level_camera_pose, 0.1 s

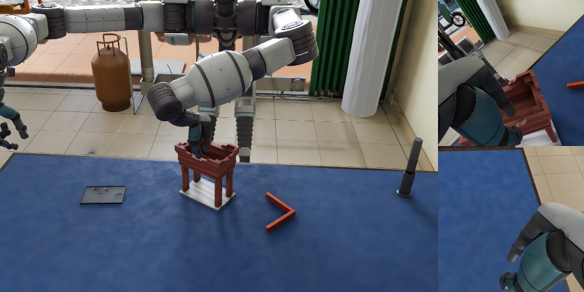R -599 724 1133, 42 88 22, -59 44 -68, 8, tips 22 38 153, 23 79 155, 9 55 93. L -54 806 1198, 11 99 -5, -47 1 -88, 8, tips 22 -38 153, 24 -78 155, 9 -54 93. Base. Camera 1803, 0 55 83, 100 0 0
R350681533542588522441544432008t500500500i500500500m500500500 L487702550511599495453501412008t500500500i500500500m500500500 B500500500

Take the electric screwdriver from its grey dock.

R350680533542588521441544432008i500500499m500500499 L486700549511599495453501412007i500499499
